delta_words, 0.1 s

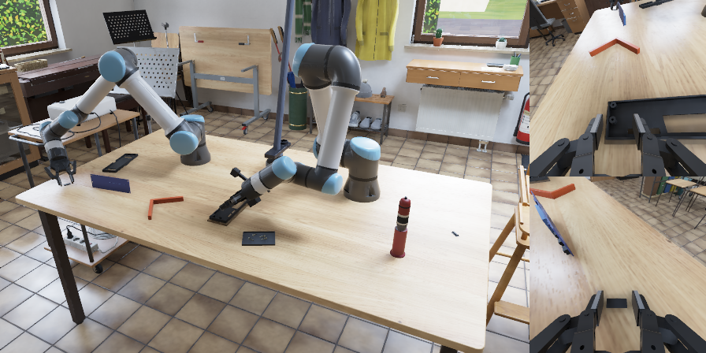R -905 795 1635, 42 64 -64, -83 0 -56, 40. L -148 745 1305, -74 63 24, 43 17 89, 42. Camera 819, -1 44 90, 100 2 0

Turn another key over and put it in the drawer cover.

R up 1 away 1 ccw 1 close 15 L right 0 tipaway 0
